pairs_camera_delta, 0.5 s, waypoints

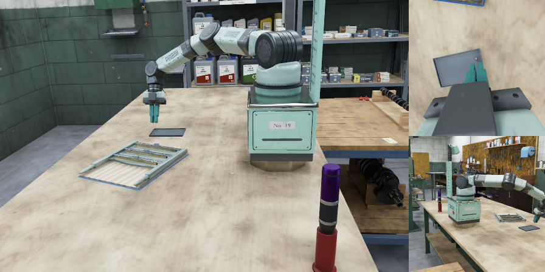R -222 -71 1632, -1 99 -11, -99 0 15, 7. Camera 1284, -5 -94 -33

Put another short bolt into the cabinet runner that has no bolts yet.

position x=+4 y=+39 z=+16 rotation rx=-5.5 ry=+1.7 rz=+1.9 grip=+2
